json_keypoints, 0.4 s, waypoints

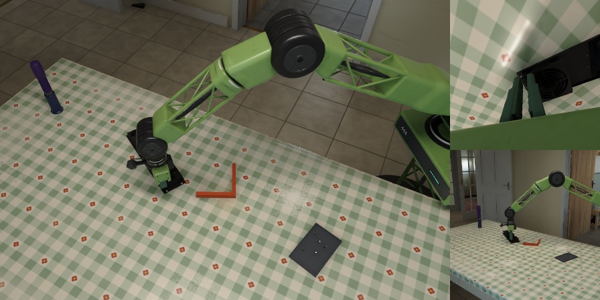R 1049 -31 27, 0 1 -100, 18 -98 -1, 11. Base. Camera 979 693 1084, -12 -61 -78, -98 19 0
{"arm": {"points": [1049.1, -31.6, 146.6, 1045.8, -15.7, 26.7, 1051.5, -46.1, 26.5]}, "base": [0.0, 0.0, 0.000]}

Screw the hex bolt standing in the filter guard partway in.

{"arm": {"points": [1048.0, -32.1, 156.3, 1042.7, -12.0, 36.5, 1052.4, -50.8, 36.2]}}
